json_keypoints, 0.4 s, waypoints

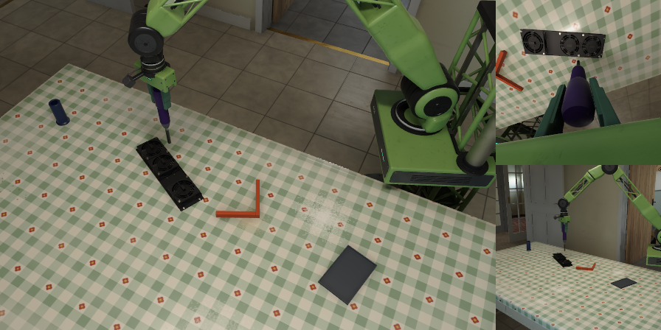R 866 112 234, 1 0 -100, 84 -55 0, 37. Base. Camera 563 1008 1084, 3 -62 -78, -100 -6 0
{"arm": {"points": [865.8, 111.8, 353.9, 842.3, 127.7, 233.8, 890.5, 96.3, 234.0]}, "base": [0.0, 0.0, 0.000]}

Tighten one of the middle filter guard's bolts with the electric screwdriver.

{"arm": {"points": [878.3, 118.8, 331.7, 859.1, 131.9, 211.6, 898.9, 106.0, 211.8]}, "base": [0.1, 0.0, 0.000]}
